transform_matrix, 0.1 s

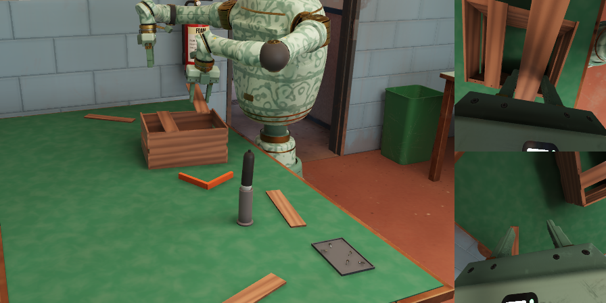R 400 -328 283, -1 8 -100, 54 84 7, 66. L 403 32 221, 1 -21 -98, -93 37 -8, 46. Base. Camera 1393 1532 741, -56 -74 -37, -81 59 2
right matrix: -0.839 0.544 -0.005 0.400 0.542 0.837 0.082 -0.328 0.049 0.066 -0.997 0.283; gripper: 0.066
left matrix: -0.376 -0.927 0.006 0.403 -0.907 0.367 -0.206 0.032 0.189 -0.083 -0.978 0.221; gripper: 0.046
base: 0.000 0.000 0.000

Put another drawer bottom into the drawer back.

right matrix: -0.853 0.521 -0.005 0.401 0.521 0.853 0.011 -0.338 0.010 0.007 -1.000 0.279
left matrix: -0.368 -0.930 0.007 0.403 -0.928 0.367 -0.059 0.032 0.053 -0.028 -0.998 0.204; gripper: 0.040
